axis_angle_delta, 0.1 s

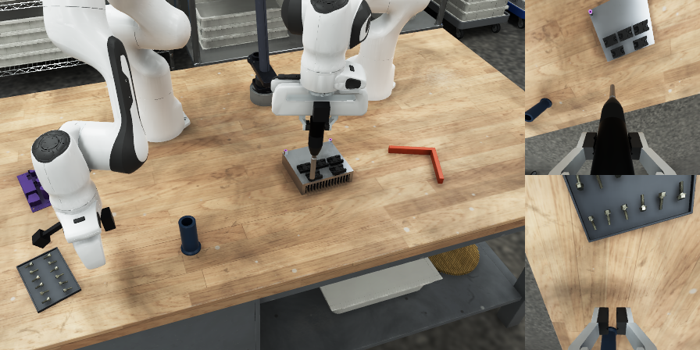R 554 -564 90, 1 6 -100, -100 -7 -1, 8. L 522 -50 274, 0 0 -100, 31 95 0, 33. Camera 1307 -427 917, -70 22 -68, 30 95 0

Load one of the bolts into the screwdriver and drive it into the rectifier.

right position: 0.6 -4.7 -1.7; rotation: -0.42 0.03 0.91 4.9; gripper: 0.9
left position: 0.0 0.0 0.1; gripper: 0.0
